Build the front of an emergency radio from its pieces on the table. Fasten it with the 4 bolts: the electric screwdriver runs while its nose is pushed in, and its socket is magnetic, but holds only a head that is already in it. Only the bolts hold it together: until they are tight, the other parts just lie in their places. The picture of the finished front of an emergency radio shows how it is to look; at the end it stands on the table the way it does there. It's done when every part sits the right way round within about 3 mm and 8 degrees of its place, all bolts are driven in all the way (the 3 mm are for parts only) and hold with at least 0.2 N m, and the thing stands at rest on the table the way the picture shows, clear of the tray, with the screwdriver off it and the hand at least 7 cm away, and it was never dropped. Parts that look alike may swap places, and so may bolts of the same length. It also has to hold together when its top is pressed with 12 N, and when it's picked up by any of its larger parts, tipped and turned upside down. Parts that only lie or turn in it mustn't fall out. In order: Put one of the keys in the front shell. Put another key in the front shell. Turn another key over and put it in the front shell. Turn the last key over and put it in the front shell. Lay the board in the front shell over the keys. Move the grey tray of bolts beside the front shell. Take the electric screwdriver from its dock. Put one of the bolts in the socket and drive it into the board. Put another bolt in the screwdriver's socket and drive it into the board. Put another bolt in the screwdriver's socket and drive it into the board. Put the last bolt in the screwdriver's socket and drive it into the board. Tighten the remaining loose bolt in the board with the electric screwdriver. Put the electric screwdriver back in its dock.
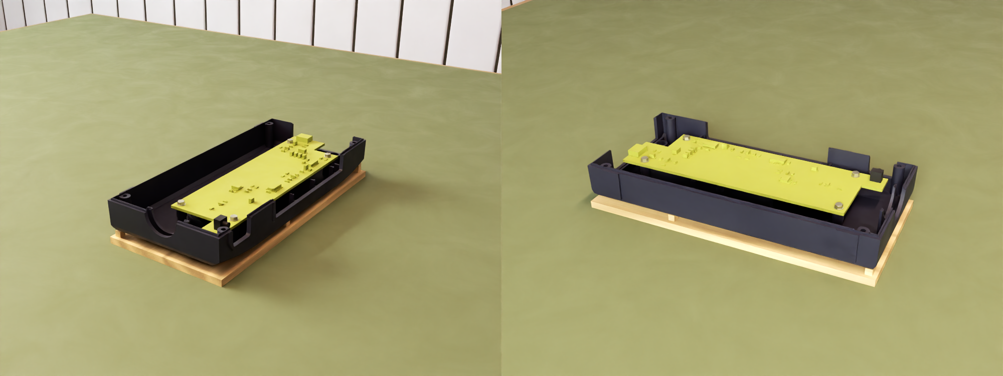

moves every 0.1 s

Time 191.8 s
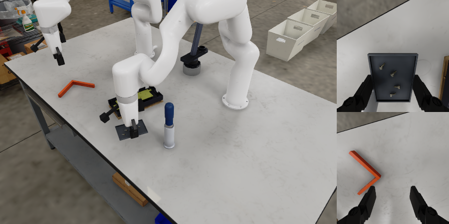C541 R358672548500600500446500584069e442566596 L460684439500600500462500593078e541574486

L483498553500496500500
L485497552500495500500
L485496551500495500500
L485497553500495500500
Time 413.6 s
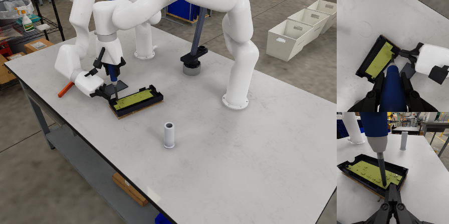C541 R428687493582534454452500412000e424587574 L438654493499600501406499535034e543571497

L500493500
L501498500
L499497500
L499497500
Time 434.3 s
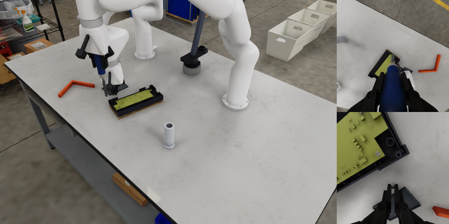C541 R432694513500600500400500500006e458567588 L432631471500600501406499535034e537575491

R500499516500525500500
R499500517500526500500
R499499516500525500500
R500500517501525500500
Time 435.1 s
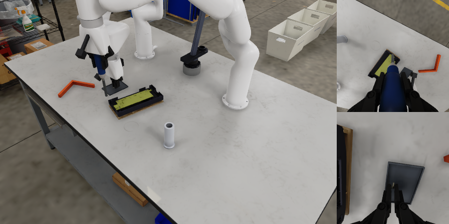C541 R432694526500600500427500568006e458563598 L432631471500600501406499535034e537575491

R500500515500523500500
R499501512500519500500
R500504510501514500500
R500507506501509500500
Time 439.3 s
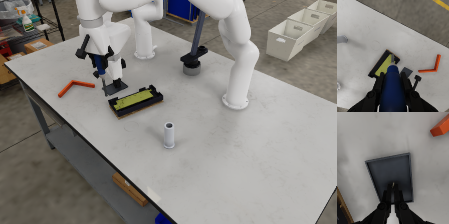C541 R431698531500600500449500586007e457563599 L432631471500600501406499535034e537575491

hold
hold
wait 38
R500499500
R500494500500498500500
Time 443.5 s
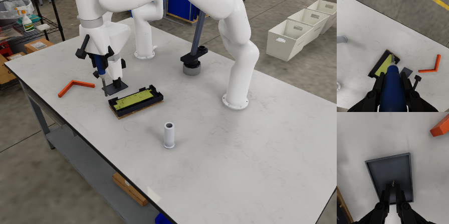C541 R431698532500600500449500586012e457563599 L432631471500600501406499535034e537575491

R499488500500495500503
R499487500500487501500
R499489500500480501500
R499490499500473501494
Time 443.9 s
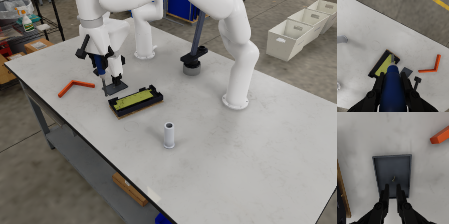C541 R431694532500600500438500578015e457562604 L432631471500600501406499535034e537575491

R498490499500469501500
R499491499500468501500
R499491499500468502500
R499491499500468502500
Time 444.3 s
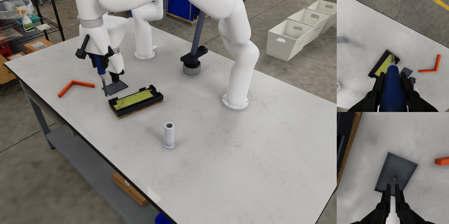C541 R430689531498600499408498539009e456561608 L432631471500600501406499535034e537575491

R498490500501468502500
R498491500501468502500
R498491499501468502500
R498492499501468501500
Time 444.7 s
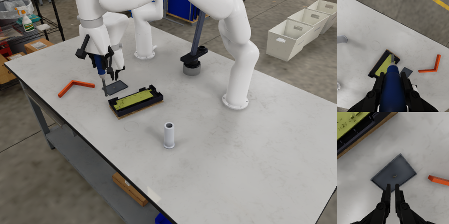C541 R430686531495600498400495494009e456561612 L432631471500600501406499535034e537575491

R498491499501468501500
R498491498501469502500e495500509
R498492499502468502500
R497493499502469502500
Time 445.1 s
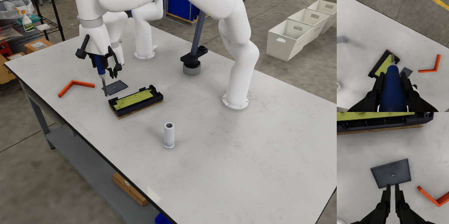C541 R429682531494600498414494449009e454561615 L432631471500600501406499535034e537575491

R497494498502469502500
R496497498502468502500
R495502498502468502500
R495506498502468503500
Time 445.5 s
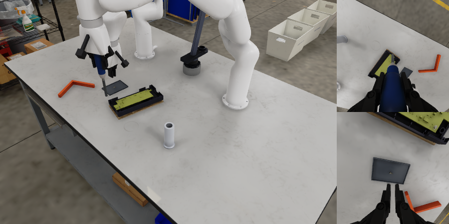C541 R427681530492600497446493416009e454561615 L432631471500600501406499535034e537575491

R496507498502469503500
R497508499503469502500
R497509500503468502500
R497510499503468503500
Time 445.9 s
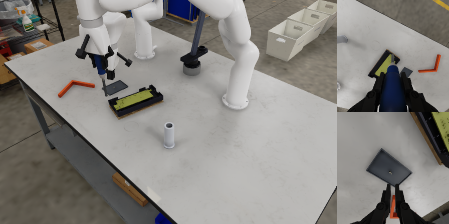C541 R426684529490599497489496401009e455561612 L432631471500600501406499535034e537575491

R497510499503470503500
R498512498502473502500
R498514499502478502500
R499516500501487501500
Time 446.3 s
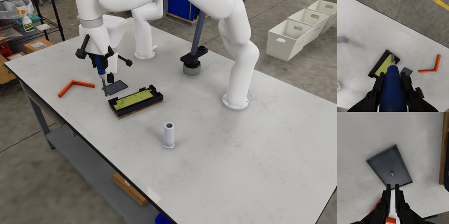C541 R425689529488599496528500404009e456562606 L432631471500600501406499535034e537575491

R500514500500495501500
R500509501
R500504500
hold
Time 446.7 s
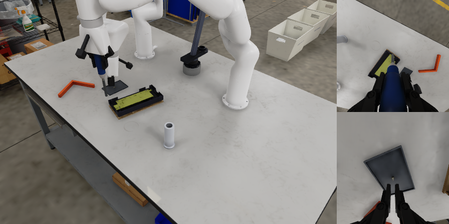C541 R424693529488599496532500405009e457562602 L432631471500600501406499535034e537575491

hold
hold
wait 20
R500502500500498500500
R500503499500497500500
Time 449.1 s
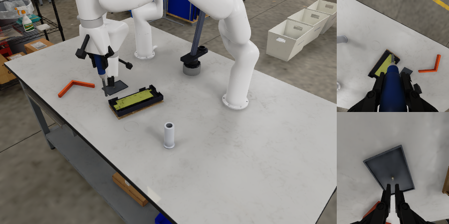C541 R424694529488599496534500406009e457563602 L432631471500600501406499535034e537575491

R501505500500496500500
R500505499500497500500
R500506500500498500500
R500505499500498500500
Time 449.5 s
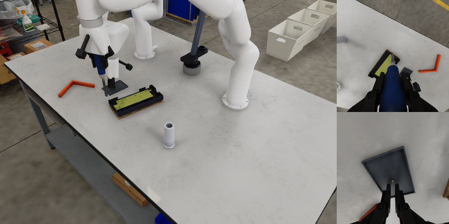C541 R424696528488599495537500407009e458563599 L432631471500600501406499535034e537575491

R500505501
R500504500
R500503500
R500503500
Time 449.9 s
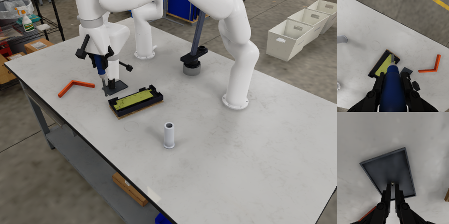C541 R425697528488599495538500408009e458564597 L432631471500600501406499535034e537575491

R500502500
R500503500
R500503500
R500500500
hold
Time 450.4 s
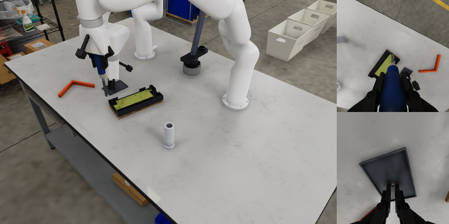C541 R425698528488599495538500408009e458564596 L432631471500600501406499535034e537575491

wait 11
R500500500500500500495
hold
hold
hold
hold
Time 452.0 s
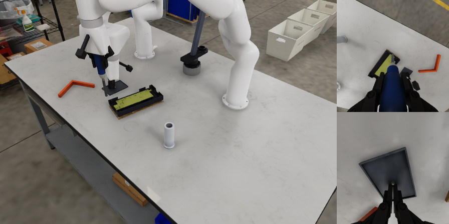C541 R425698528488599495538500408003e458564596 L432631471500600501406499535034e537575491

hold
hold
hold
hold
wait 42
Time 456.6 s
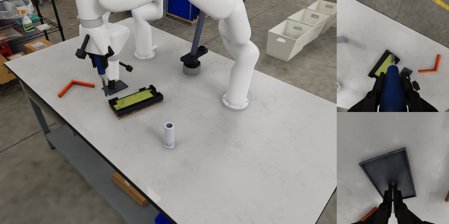C541 R425698528488599495538500408002e458564596 L432631471500600501406499535034e537575491

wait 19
R500497501 L501500503500501500500
R500491501 L502501508500502500500
R501486500498502496500 L505501518500504500500
R503485498496506490500 L509502528500507500500
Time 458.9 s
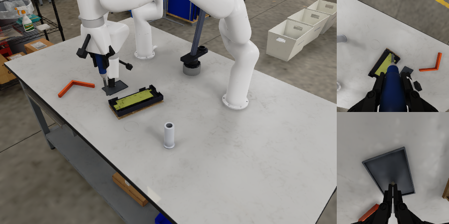C541 R425695528490599494538499407002e457563600 L433632475500600501407500537034e538574492

R504488499494511483500 L511503537500509500500
R506491498493513478500 L513505542500510500500
R505493499493514474500 L514505546500512500500
R507494497494514473500 L514505547500512500500
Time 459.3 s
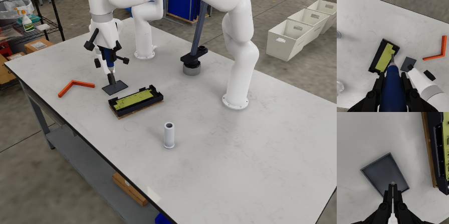C541 R427690528517597485518482403002e456562604 L438634492500600501414499551034e545569497

R506495497495514473500 L514506546500511500500
R506495497496514473500 L515506546500511500500
R505495498498513472500 L514504545500512500500
R506495498499512471500 L512505539500510500500
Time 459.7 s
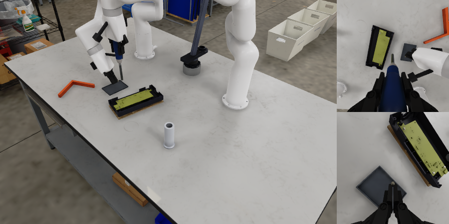C541 R430688527549583474490476404002e453564597 L444637511500600501424499565034e550567501

R505494498500512470500 L509508528500507500500
R507495498501511470500 L505510516500504500500
R507495497502509470500e481521462 L502509506
R510496497502507470500
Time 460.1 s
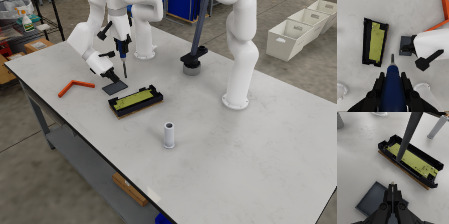C541 R433686525573558465467486407002e448570584 L446641519501600501428500570034e551566502

R511497496502506473500
R515501495503504480500
R517502494502502488500
R516503495501501494500
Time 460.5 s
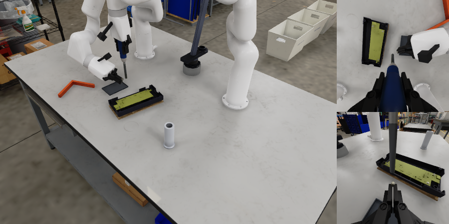C541 R439685523585537462459499409002e442577575 L446641519500600501428500570034e551566502

R510503497
R507502498
hold
hold
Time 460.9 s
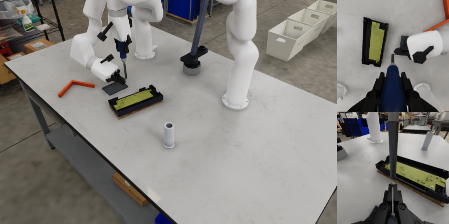C541 R441686522585535462459500409002e442577575 L446641519500600501428500570034e551566502

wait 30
L499500501
L497501502
L495503503
L495503503
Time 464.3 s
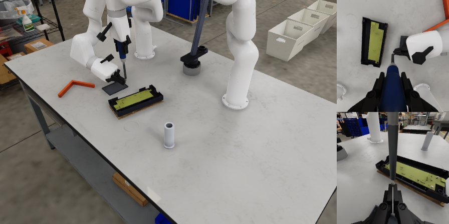C541 R441686522585535462459500409002e442577575 L445642520500600501428500570034e550567502

L497503502
L499503501
L500502500
hold
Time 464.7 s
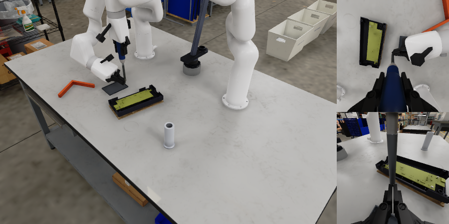C541 R441686522585535462459500409002e442577575 L445643521500600501428500570034e549567502

hold
hold
hold
L500500500
hold
hold
hold
L500499500
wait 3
L500500499
L500500499500496500500
L500501499500488500500
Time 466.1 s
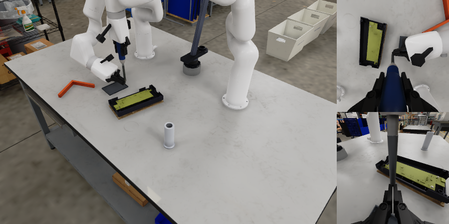C541 R441686522585535462459500409002e442577575 L445644520500600501427500568034e549567502

L500501500500482500500
L500500500500480500500
L500500500500480500500
L500500500500480500500
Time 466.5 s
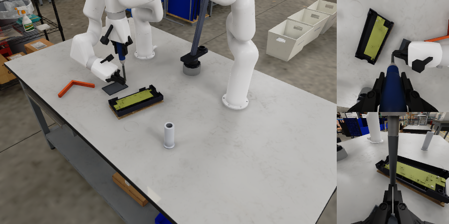C541 R441686522585536462459500409002e442577575 L445644520500600501411500546034e549567503

L500500500500481500500
L500500500500481500500
L500500500500481500500
L500500500500481500500
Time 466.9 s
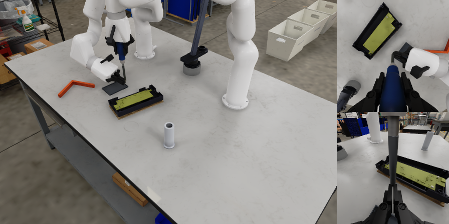C541 R441686522585536462459500409002e442577575 L445644520500600501402500519034e549567503

L500500500500480500500
L499500500500480500500
L499500500500481500500
L499499500500481500500
